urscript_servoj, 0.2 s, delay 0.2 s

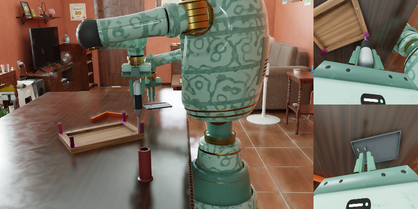R joints 43 52 -53 81 89 -93 -80, 466 -388 46, 0 1 -100, -77 -64 -1, 9. L joints 88 34 -100 130 105 -99 56, 318 100 195, 1 -2 -100, -95 -30 0, 32. Torso joints 367. Base. Camera -227 1250 483, 36 -90 -26, -93 -37 -3
servoj([0.7491, 0.8994, -0.9304, 1.4161, 1.5548, -1.6161, -1.4039]) # right
rq_move(234) # right
servoj([1.5282, 0.5872, -1.7433, 2.2704, 1.8340, -1.7251, 0.9704]) # left
rq_move(181) # left
set_torso([0.367])
set_base([0.000, 0.000, 0.0000])

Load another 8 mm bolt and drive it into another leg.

servoj([0.7509, 0.8978, -0.9309, 1.4138, 1.5555, -1.6185, -1.4038]) # right
rq_move(233) # right
servoj([1.5155, 0.5904, -1.7450, 2.2671, 1.8177, -1.7189, 0.9643]) # left
rq_move(203) # left
set_base([0.000, 0.000, -0.0005])
